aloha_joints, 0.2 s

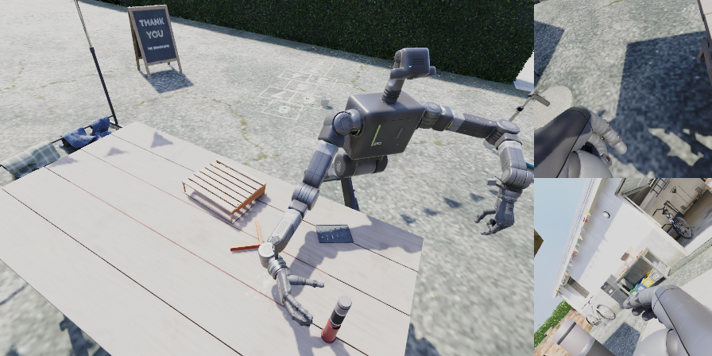R joints 35 31 35 43 104 -58 -13, 602 -536 166, 66 75 6, 74 -66 13, 96, tips 15 -12 123, 21 106 124, 4 106 125, -13 107 122, -28 104 102. L joints 82 64 -86 105 82 -58 32, 472 252 125, -26 -16 -95, -94 26 21, 22, tips 15 -21 124, 15 -73 125, 6 -43 74, -10 -40 66, -21 -39 60. Torso joints 272. Base. Camera 921 -814 948, -72 24 -65, 27 96 5
[1.428, 1.112, -1.505, 1.830, 1.424, -1.007, 0.556, 0.23, 0.015, -0.021, 0.124, 0.015, -0.073, 0.125, 0.006, -0.043, 0.074, -0.010, -0.040, 0.066, -0.021, -0.039, 0.060, 0.617, 0.533, 0.616, 0.757, 1.809, -1.011, -0.219, 1.00, 0.015, -0.012, 0.123, 0.021, 0.106, 0.124, 0.004, 0.106, 0.125, -0.013, 0.107, 0.122, -0.028, 0.104, 0.102, 0.272, 0.000, 0.000, 0.000]

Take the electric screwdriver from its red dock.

[1.428, 1.112, -1.505, 1.830, 1.424, -1.007, 0.556, 0.23, 0.015, -0.020, 0.124, 0.015, -0.073, 0.125, 0.006, -0.043, 0.073, -0.010, -0.040, 0.066, -0.021, -0.039, 0.060, 0.639, 0.506, 0.597, 0.765, 1.791, -0.980, -0.217, 1.00, 0.015, -0.013, 0.123, 0.021, 0.106, 0.124, 0.004, 0.106, 0.125, -0.013, 0.107, 0.121, -0.028, 0.104, 0.102, 0.272, 0.000, 0.000, 0.000]
